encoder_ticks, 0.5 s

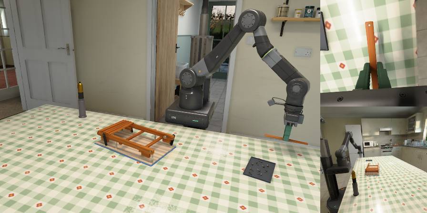R joints -69 51 77 -3 52 -13, 332 491 77, 3 -2 -100, -99 12 -3, 13. Torso joints 432. Base. Camera 1383 274 504, -90 -32 -31, -34 94 3
1269,2630,2926,2018,2641,1897,13,432,0,0,2048

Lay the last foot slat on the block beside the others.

1339,2532,3083,1956,2611,2051,10,432,0,0,2048
